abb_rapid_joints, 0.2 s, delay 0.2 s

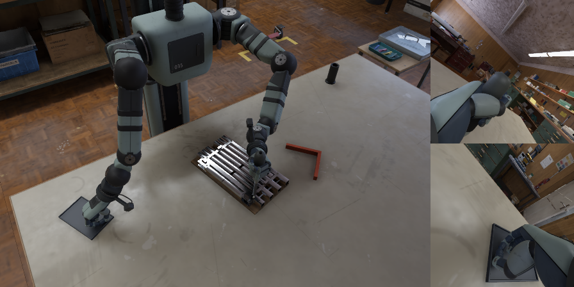R joints 116 12 -19 98 24 -9 72, 432 -499 1, 0 0 -100, -9 -100 0, 0, tips 15 34 91, 16 45 92, 5 37 62, -8 34 55. L joints 86 13 50 76 -46 30 2, 636 -91 193, 26 -96 10, -96 -27 -8, 0, tips 31 -55 85, 16 -28 62, 5 -27 61, -7 -24 56. Torso joints 657. Base. Camera 1101 -506 939, -59 38 -71, 54 84 1
T_ROB_R: MoveAbsJ [115.9,11.5,-19.4,97.6,23.8,-8.7,71.7], vmax, fine, tool0;
T_ROB_R: g_MoveTo 0.0;
T_ROB_R: Set_thumb [14.8,33.8,90.7];
T_ROB_R: Set_index [15.8,44.7,91.8];
T_ROB_R: Set_middle [5.1,36.6,62.2];
T_ROB_R: Set_ring [-8.4,33.9,55.4];
T_ROB_L: MoveAbsJ [86.3,12.6,50.0,75.9,-45.8,29.5,1.9], vmax, fine, tool0;
T_ROB_L: g_MoveTo 0.0;
T_ROB_L: Set_thumb [30.6,-54.9,85.4];
T_ROB_L: Set_index [16.3,-28.3,61.7];
T_ROB_L: Set_middle [4.6,-27.3,61.3];
T_ROB_L: Set_ring [-7.4,-24.3,56.3];
Set_torso [657.4];
Set_base [0.0,0.0,0.0];

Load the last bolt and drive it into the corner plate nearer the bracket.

T_ROB_R: MoveAbsJ [117.8,11.2,-19.8,98.9,23.9,-9.2,71.2], vmax, fine, tool0;
T_ROB_R: Set_thumb [15.8,36.7,88.6];
T_ROB_R: Set_index [16.2,40.6,89.4];
T_ROB_R: Set_middle [5.1,36.7,58.2];
T_ROB_R: Set_ring [-8.4,33.9,52.1];
T_ROB_L: MoveAbsJ [86.6,12.7,50.0,76.3,-45.5,29.6,1.8], vmax, fine, tool0;
T_ROB_L: Set_thumb [28.7,-60.9,82.4];
T_ROB_L: Set_index [18.2,-36.4,43.7];
T_ROB_L: Set_middle [4.6,-37.2,48.1];
T_ROB_L: Set_ring [-8.5,-36.2,45.3];
Set_base [0.0,0.1,0.0];
